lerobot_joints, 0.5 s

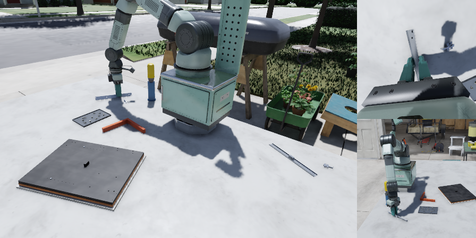R joints 93 59 9 101 -22 21 -37, 36 -504 23, 0 1 -100, 50 87 1, 16. Camera 778 489 527, -70 -53 -48, -61 79 3
{"j1.pos": 92.7, "j2.pos": 59.1, "j3.pos": 9.2, "j4.pos": 101.4, "j5.pos": -22.1, "j6.pos": 21.4, "j7.pos": -37.4, "grip.pos": 17}

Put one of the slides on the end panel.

{"j1.pos": 91.6, "j2.pos": 59.0, "j3.pos": 8.4, "j4.pos": 103.1, "j5.pos": -22.1, "j6.pos": 19.5, "j7.pos": -36.4, "grip.pos": 13}
